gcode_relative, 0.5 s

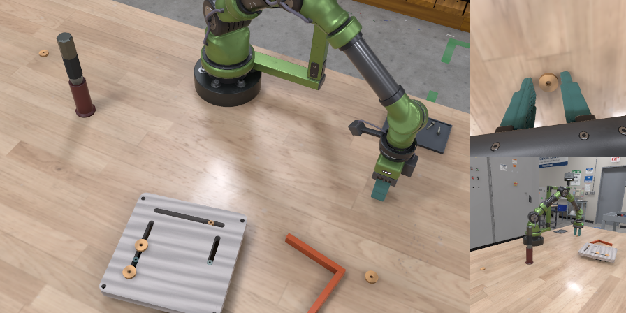R 158 448 19, 0 0 -100, -100 0 0, 34. Camera 917 466 957, -57 -28 -77, -44 90 1

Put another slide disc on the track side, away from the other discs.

G91 G1 X0.0 Y0.2 Z-5.2 A0.0 B0.0 C0.0 S21.1
